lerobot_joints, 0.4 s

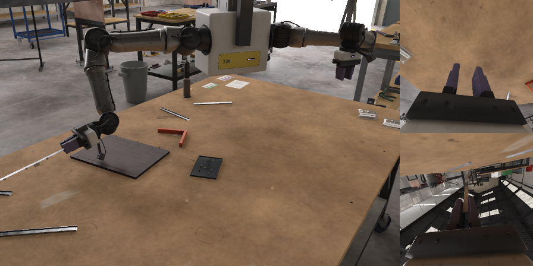R joints 31 96 -81 99 -2 -70 -42, 300 -783 100, 29 -92 -26, 95 30 0, 10. L joints 85 61 -69 121 96 -105 60, 430 291 292, 0 0 -100, 0 -100 0, 29. Torso joints 289. Base. Camera 1531 -784 705, -83 35 -43, 37 93 2
{"right_j1.pos": 30.8, "right_j2.pos": 95.8, "right_j3.pos": -80.8, "right_j4.pos": 98.8, "right_j5.pos": -2.0, "right_j6.pos": -70.3, "right_j7.pos": -41.8, "right_grip.pos": 10, "left_j1.pos": 84.6, "left_j2.pos": 60.9, "left_j3.pos": -69.5, "left_j4.pos": 120.9, "left_j5.pos": 96.2, "left_j6.pos": -105.1, "left_j7.pos": 60.3, "left_grip.pos": 31, "t1.pos": 288.8, "forward.pos": 0.0, "left.pos": 0.0, "turn_left.pos": 0.0}

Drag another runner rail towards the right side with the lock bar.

{"right_j1.pos": 31.6, "right_j2.pos": 94.2, "right_j3.pos": -79.1, "right_j4.pos": 98.3, "right_j5.pos": -2.2, "right_j6.pos": -70.4, "right_j7.pos": -44.5, "right_grip.pos": 0, "left_j1.pos": 84.7, "left_j2.pos": 60.9, "left_j3.pos": -69.4, "left_j4.pos": 120.9, "left_j5.pos": 96.2, "left_j6.pos": -105.1, "left_j7.pos": 60.3, "left_grip.pos": 31, "t1.pos": 288.9, "forward.pos": 0.0, "left.pos": 0.0, "turn_left.pos": -1.3}
